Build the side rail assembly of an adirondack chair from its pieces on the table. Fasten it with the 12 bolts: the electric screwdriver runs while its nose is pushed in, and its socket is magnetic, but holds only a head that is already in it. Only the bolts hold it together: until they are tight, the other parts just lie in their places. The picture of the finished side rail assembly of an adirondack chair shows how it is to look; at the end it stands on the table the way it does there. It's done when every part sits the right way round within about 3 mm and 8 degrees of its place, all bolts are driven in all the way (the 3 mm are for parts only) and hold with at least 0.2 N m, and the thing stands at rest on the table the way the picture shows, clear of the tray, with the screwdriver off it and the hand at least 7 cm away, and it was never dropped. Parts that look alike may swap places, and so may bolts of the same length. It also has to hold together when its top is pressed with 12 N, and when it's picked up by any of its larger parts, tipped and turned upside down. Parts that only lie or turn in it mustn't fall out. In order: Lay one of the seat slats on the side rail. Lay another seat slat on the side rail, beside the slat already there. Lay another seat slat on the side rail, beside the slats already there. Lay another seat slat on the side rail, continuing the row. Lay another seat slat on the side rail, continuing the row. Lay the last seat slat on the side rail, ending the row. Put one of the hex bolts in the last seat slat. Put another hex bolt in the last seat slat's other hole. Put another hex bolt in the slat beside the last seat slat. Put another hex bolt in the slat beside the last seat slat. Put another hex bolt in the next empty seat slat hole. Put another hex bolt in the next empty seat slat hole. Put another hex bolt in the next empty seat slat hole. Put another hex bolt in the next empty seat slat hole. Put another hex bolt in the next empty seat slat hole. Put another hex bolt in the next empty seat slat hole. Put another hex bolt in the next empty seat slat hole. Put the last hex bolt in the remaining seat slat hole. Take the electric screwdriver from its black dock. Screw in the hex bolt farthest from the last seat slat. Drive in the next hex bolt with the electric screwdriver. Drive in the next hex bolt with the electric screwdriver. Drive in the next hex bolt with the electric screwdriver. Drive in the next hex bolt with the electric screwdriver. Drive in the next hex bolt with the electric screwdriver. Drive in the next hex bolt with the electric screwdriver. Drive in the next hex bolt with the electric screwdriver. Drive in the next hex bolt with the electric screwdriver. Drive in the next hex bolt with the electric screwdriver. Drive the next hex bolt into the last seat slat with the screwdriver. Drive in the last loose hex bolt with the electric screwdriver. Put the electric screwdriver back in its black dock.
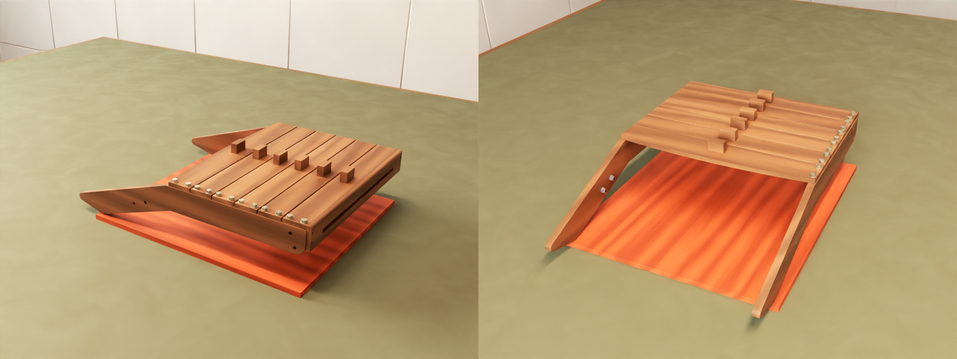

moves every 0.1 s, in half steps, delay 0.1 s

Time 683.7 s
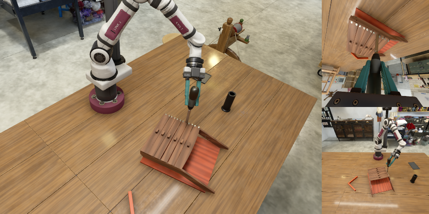C546 R540656408498570429600501498029

R500506500
hold
hold
R500506500
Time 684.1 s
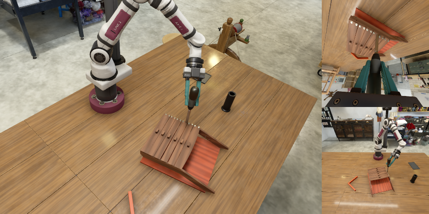C546 R540656408498570429600501498029

hold
R500506500
hold
hold
